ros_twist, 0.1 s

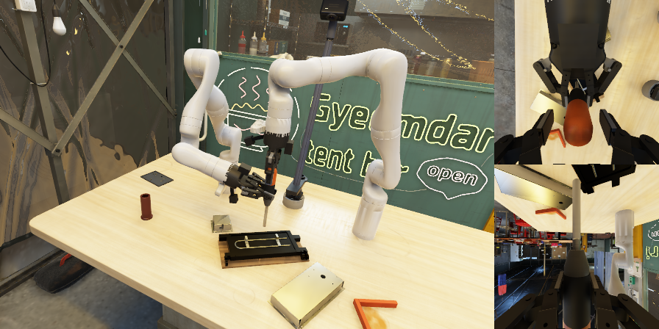R 400 0 1021, -17 95 -26, -98 -17 0, 34. L 401 3 1089, 0 0 -100, -99 -17 0, 67. Camera 1173 251 1484, -83 -36 -42, -43 90 8

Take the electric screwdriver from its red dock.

right_twist: {linear: {x: 0.000, y: 0.000, z: 0.000}, angular: {x: 0.00, y: 0.00, z: 0.00}}
right_gripper: {position: 0.000}
left_twist: {linear: {x: 0.001, y: 0.000, z: -0.045}, angular: {x: 0.00, y: 0.00, z: 0.00}}
left_gripper: {position: 0.067}
